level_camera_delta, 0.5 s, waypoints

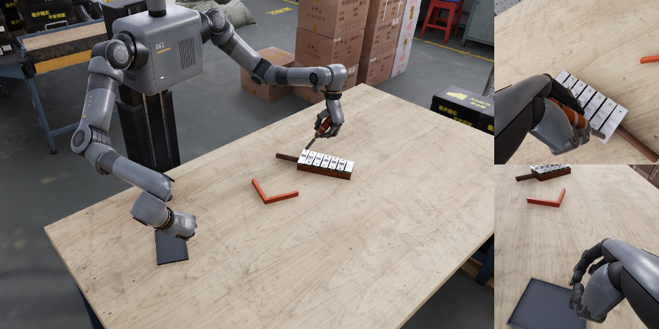R -210 896 888, -28 87 41, 96 23 16, 0, tips 17 39 107, 25 53 108, 6 45 64, -14 43 57. L 279 841 1359, -45 87 19, -64 -47 61, 21, tips 17 -26 123, 25 -63 125, 6 -64 125, -14 -43 56. Base. Camera 991, 0 59 81, 100 1 0

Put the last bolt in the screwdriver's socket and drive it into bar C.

R586472562549544520501t501504499i500496498m500500500r500500500 L474469477497507493485t504466486i500514495m500517492r500500500 B500500500
